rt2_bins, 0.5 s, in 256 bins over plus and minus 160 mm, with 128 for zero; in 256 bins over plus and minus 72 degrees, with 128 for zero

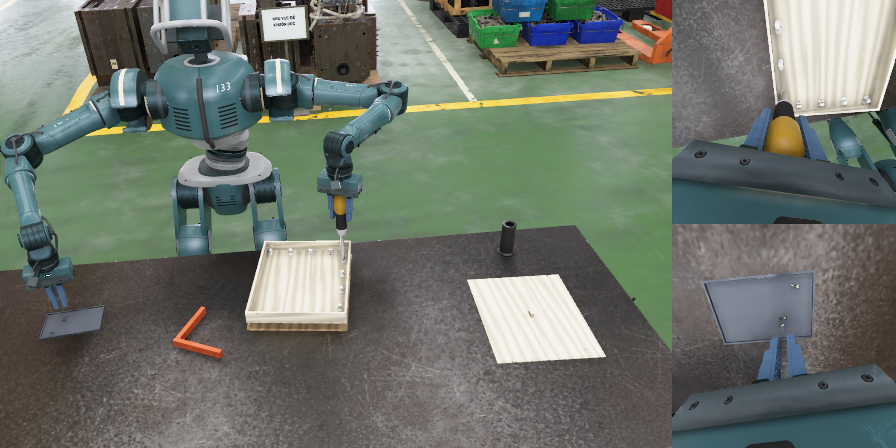R 477 -394 47, 0 -1 -100, 26 -96 1, 10. L 367 356 182, 1 -1 -100, -42 -91 0, 36. Base. Camera 1708 281 1035, -84 4 -55, 7 100 -4

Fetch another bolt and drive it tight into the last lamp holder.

0 128 128 128 128 128 128 232 128 130 127 128 128 128 255 128 128 128
